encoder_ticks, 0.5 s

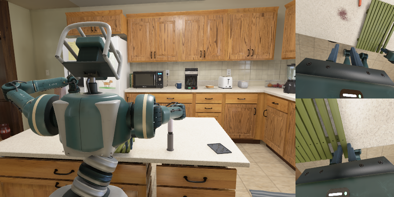R joints 81 27 -96 107 -103 83 -101, 407 -60 48, 5 0 -100, 4 -100 0, 17. L joints 121 61 -103 115 -78 91 -128, 422 265 262, 17 0 -99, -1 -100 0, 36. Torso joints 325. Base. Camera -727 -305 542, 98 11 -16, 11 -99 -2
2972,2355,961,3268,875,2988,899,17,3430,2743,877,3356,1158,3087,597,36,325,0,0,2048

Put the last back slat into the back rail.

2964,2339,959,3250,879,2987,898,0,3430,2743,876,3356,1158,3087,596,36,325,0,0,2048
